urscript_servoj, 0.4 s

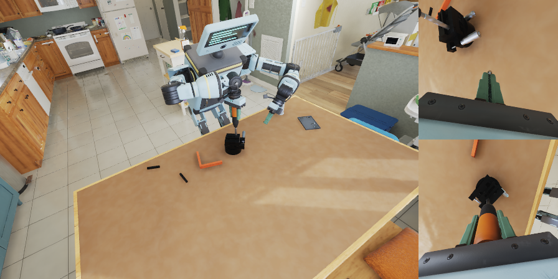R joints 134 33 -92 105 103 -93 148, 479 -128 993, 1 0 -100, -97 -24 -1, 36. L joints 102 43 -79 104 99 -62 73, 502 86 874, -1 -59 -81, -33 77 -55, 3. Torso joints 376. Base. Camera 1266 -673 1617, -70 33 -63, 50 86 -11
servoj([2.3376, 0.5826, -1.6076, 1.8342, 1.8009, -1.6164, 2.5796]) # right
rq_move(172) # right
servoj([1.7839, 0.7522, -1.3753, 1.8102, 1.7223, -1.0860, 1.2777]) # left
rq_move(249) # left
set_torso([0.376])
set_base([0.000, 0.000, 0.0000])

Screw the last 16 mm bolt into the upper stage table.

servoj([2.3309, 0.5840, -1.6117, 1.8366, 1.7957, -1.6093, 2.5796]) # right
rq_move(195) # right
servoj([1.7931, 0.7030, -1.3981, 1.8199, 1.7335, -0.9957, 1.6100]) # left
rq_move(254) # left
